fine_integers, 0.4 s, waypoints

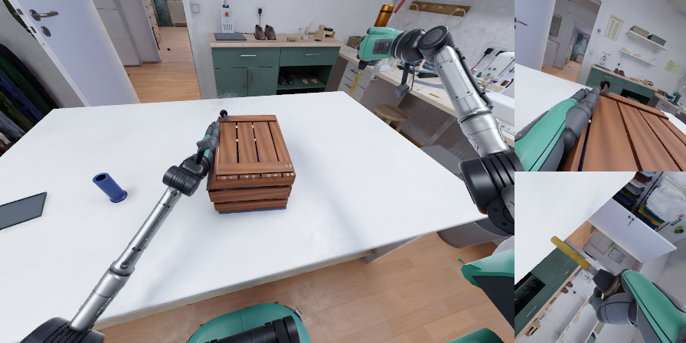R 745 -540 1113, 87 -49 -12, 47 87 -14, 0, tips 34 64 102, 20 39 66, 6 37 66, -9 34 62, -22 32 59. L 613 -56 876, 37 -81 -45, -93 -31 -22, 28, tips 56 -104 74, 27 -142 97, 6 -151 104, -18 -145 98, -40 -123 85. Base. Head -14 37. Camera 162 -19 1243, 65 -19 -74, -23 -97 4
74547,-53972,111343,3134,16815,-4920,0,3445,6447,10220,2041,3878,6607,574,3746,6620,-926,3387,6189,-2190,3204,5912,61346,-5577,87591,18087,-14995,13037,2801,5588,-10363,7415,2726,-14185,9728,624,-15143,10366,-1753,-14464,9753,-4024,-12268,8474,0,0,0,-2395,6519

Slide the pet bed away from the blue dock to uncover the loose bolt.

74541,-54100,111307,3161,16875,-4892,0,3412,6489,10218,2087,4656,5662,541,4657,5838,-1074,4373,5468,-2130,3952,4851,61220,-6580,87241,18064,-15026,12917,2675,5489,-10363,7415,2626,-14184,9628,290,-14927,10599,-1699,-14427,9689,-4028,-12260,8483,1,-9,-4,-2391,6514
